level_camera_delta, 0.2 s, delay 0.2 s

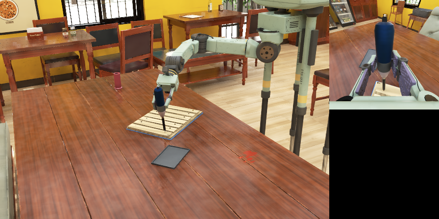R -41 525 1302, -26 44 -86, -96 -1 29, 37. Base. Camera 690, -2 39 92, 100 5 0

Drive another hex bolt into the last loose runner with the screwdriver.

R499501501500500500483
